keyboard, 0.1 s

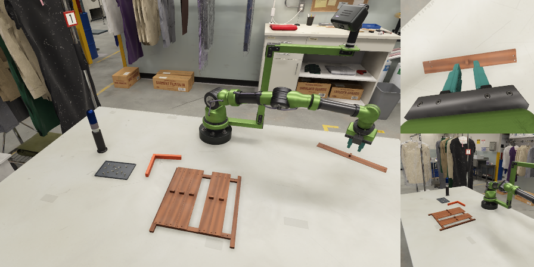R 664 620 801, 26 92 30, 76 0 -64, 30. Camera 691, -1 56 83, 100 2 0

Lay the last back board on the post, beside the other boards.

> d1 w1
